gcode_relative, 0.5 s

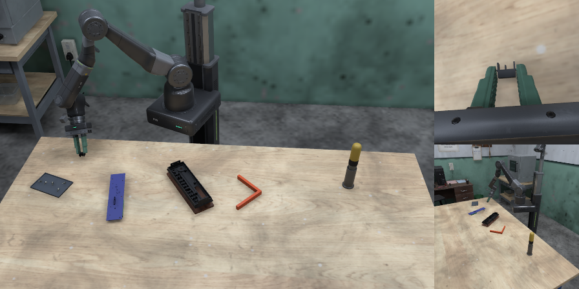R 498 -246 41, 48 39 -79, 29 -92 -28, 24. Base. Camera 1584 1017 1344, -68 -37 -64, -46 89 -2

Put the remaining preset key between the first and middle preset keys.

G91 G1 X0.2 Y1.7 Z-9.5 A-13.7 B-4.6 C11.2 S0.1
